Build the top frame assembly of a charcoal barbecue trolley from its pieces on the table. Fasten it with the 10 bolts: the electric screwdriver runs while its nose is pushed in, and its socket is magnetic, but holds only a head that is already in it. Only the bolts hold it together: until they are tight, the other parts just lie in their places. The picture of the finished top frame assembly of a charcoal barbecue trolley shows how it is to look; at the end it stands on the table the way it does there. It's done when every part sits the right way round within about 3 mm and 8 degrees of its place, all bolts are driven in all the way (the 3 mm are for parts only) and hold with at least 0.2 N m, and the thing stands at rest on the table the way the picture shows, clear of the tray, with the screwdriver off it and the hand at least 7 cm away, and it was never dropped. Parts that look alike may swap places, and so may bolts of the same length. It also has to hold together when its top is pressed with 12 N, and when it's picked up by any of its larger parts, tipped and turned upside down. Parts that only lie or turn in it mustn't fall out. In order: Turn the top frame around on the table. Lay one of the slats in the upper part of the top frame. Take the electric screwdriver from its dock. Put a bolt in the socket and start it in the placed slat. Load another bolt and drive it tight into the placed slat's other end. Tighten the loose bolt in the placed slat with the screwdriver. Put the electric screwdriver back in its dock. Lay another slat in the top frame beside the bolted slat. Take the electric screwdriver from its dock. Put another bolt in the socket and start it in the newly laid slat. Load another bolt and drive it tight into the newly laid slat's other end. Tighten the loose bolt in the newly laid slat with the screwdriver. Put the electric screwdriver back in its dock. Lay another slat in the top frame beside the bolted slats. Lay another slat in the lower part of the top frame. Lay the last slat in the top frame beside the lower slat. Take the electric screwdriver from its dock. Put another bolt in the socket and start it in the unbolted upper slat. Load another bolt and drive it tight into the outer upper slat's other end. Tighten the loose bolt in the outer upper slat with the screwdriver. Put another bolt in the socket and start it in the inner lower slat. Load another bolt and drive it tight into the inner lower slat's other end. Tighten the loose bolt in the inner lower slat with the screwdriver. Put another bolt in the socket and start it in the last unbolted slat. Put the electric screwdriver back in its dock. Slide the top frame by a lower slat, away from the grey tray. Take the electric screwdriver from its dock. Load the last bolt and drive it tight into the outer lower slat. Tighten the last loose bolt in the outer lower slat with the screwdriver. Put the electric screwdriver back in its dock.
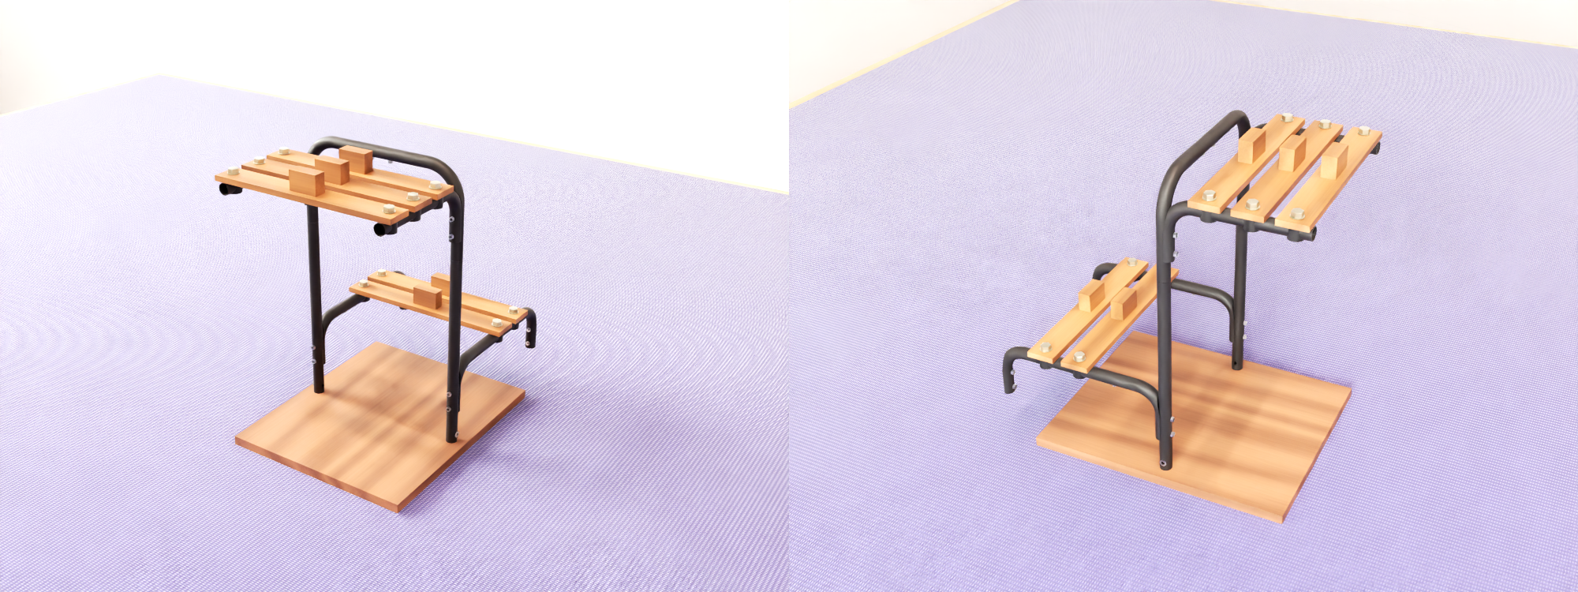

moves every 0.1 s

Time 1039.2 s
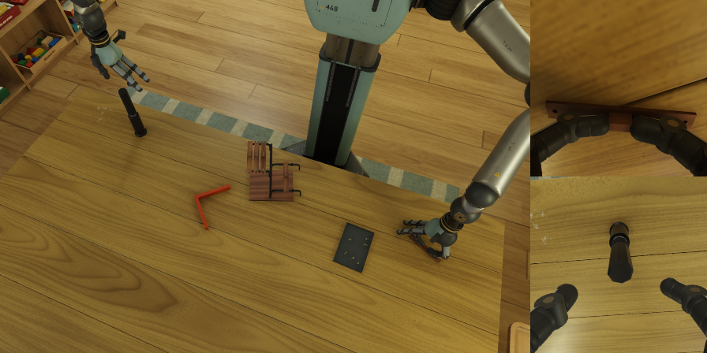C558 R380715482501600500593500462070t500455644i523603629m500543645r477602629e429628533 L632783358485599491563503422014t500517628i523405635m500486629r477415642e672656406

Lt500496499m500505498r500505502
L502500500m500506498r500505502
Lt500496499r500506503
Li500506504
Li500506504
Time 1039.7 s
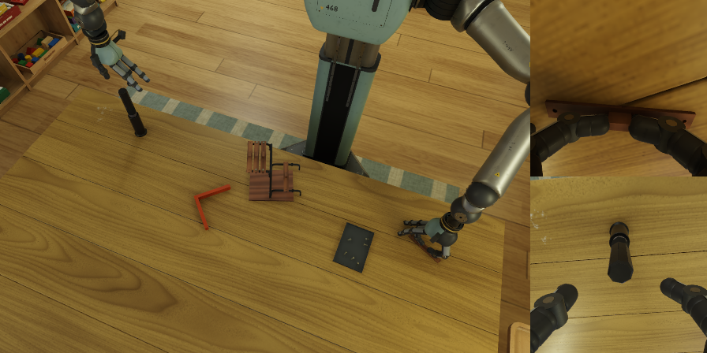C558 R380715482501600501593500462070t500455644i523603629m500543645r477602629e429628533 L632783358485599491563503422013t500517628i523406636m500486629r477419644e672656406

Li500506504e509520513
Li500507504
Li500507504
hold
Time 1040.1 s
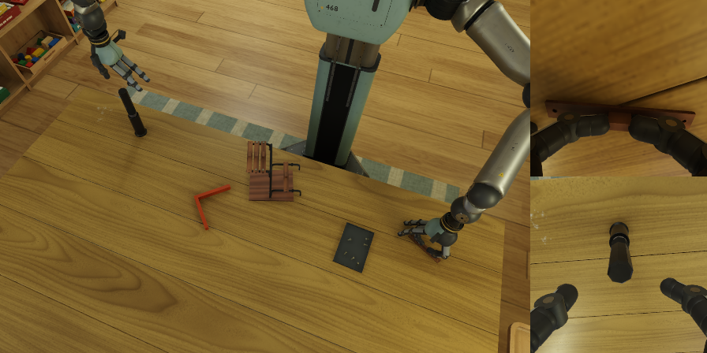C558 R380714482501600500593500462070t500455644i523603629m500543645r477602629e429628533 L631783358485598491563503422013t500517628i523408637m500486629r477420644e674661409

Li500507504
hold
hold
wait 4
L502499500
